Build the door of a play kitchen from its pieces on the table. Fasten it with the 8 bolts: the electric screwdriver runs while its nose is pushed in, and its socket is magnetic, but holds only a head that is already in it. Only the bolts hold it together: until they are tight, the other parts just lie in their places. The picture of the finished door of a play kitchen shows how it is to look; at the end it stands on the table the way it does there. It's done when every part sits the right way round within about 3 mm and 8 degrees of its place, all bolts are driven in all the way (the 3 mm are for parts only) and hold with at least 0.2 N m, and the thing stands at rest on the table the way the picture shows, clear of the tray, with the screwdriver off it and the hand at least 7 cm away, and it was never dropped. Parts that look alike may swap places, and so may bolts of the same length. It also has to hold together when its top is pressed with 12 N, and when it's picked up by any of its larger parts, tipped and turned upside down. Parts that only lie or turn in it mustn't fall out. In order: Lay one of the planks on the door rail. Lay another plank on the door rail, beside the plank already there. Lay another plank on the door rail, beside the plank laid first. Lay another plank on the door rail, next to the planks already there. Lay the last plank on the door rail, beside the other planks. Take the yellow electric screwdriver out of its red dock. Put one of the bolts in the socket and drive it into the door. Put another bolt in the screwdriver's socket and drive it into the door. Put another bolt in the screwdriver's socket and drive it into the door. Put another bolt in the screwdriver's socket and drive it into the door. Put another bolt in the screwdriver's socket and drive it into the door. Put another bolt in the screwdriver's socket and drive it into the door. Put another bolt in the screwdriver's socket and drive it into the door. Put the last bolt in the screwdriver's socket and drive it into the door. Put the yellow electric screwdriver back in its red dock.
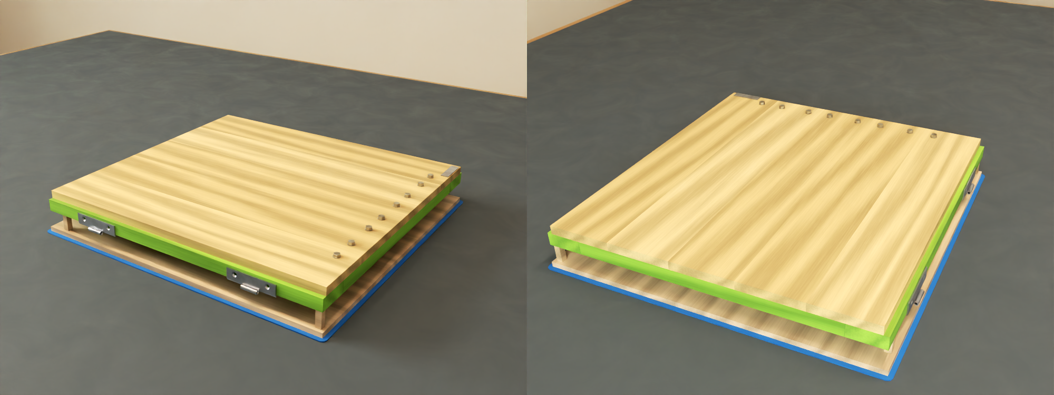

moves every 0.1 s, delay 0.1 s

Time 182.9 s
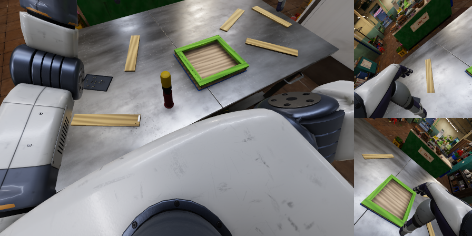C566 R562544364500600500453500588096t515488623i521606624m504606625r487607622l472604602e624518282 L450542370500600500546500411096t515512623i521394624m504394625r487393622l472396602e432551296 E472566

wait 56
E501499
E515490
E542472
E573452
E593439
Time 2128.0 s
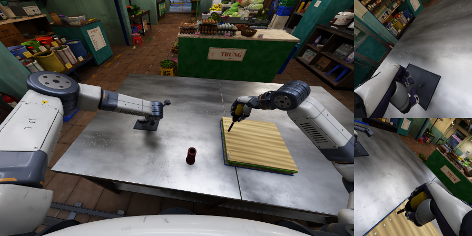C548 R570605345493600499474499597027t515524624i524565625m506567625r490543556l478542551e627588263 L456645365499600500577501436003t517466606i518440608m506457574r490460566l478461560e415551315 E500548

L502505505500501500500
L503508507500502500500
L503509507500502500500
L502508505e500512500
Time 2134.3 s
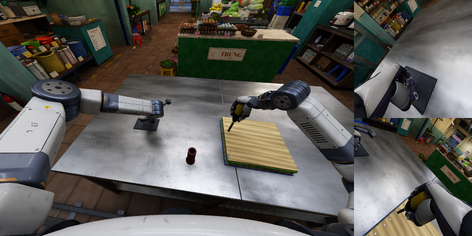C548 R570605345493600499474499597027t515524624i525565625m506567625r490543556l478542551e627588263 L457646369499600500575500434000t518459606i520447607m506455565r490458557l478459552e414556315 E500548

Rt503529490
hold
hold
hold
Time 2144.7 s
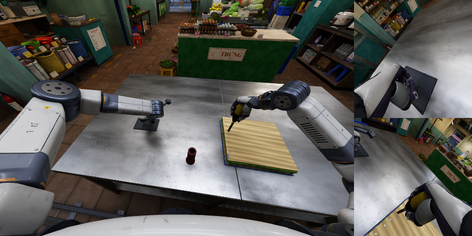C548 R570605345493600499475499597027t515524624i524565626m506567625r490543556l478542551e627588263 L457645368499600500575500434000t518458606i519448607m506455565r490457557l478459552e414557314 E500548

hold
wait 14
Rt501529490
hold
hold
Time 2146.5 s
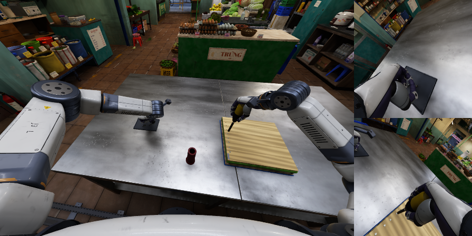C548 R570605345493600499475499597027t515524624i524565626m505566625r490543556l478542551e627588263 L457645368499600500575500434000t518458606i519448607m506455565r490457557l478459552e414557314 E500548

hold
hold
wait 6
L497500497501502501500t500500499i500501500m500500502r500501501l500500501
L494500494502504502500t499504500i499496501m500499504r500502504l500500503
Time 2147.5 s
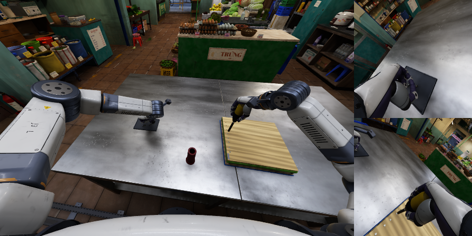C548 R570605345493600499475499597027t515524624i523565626m505567625r490543556l478542551e627588263 L457645368499600500574501433000t518458606i519448607m506455565r490458558l478459552e413556314 E500548

L493500493502504502500t500508501i499493501m500500505r500503505l501503504
L493500493502504502500i499493501r500501506l501502506
L493500493502505502500m500500503l500501504
L492499493502505502500m500500502r500499503l500500503
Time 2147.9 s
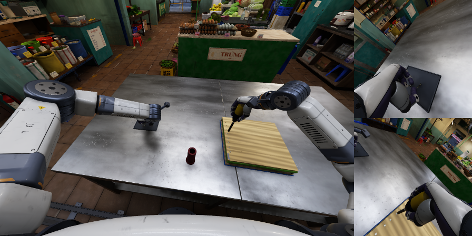C548 R570605345493600499475499597027t515524624i523565626m505567625r490543556l478542551e627588263 L454645366496600503571505429002t518465607i518441608m506455570r490460564l479461558e411556313 E500548

L495499495m500500502r500500502
Lm500500502
L500500499
hold
Lm500501501
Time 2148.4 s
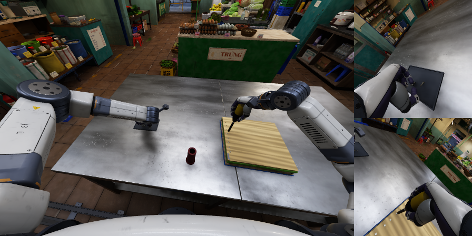C548 R570605345493600499475499597027t515524624i523565626m505567625r490543556l478542551e627588263 L452645364495600505568507427004t518466607i518440608m506455573r490460566l479461560e408555312 E500548

Ri499488496
Lm500501501
hold
hold
hold
